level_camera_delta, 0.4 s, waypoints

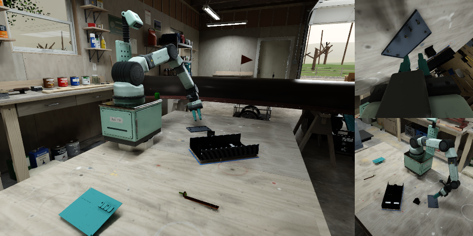R 142 344 1267, 15 78 -60, 92 -33 -20, 24. Camera 418, 0 26 97, 100 -1 0

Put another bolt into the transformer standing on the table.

R504509509465470521492
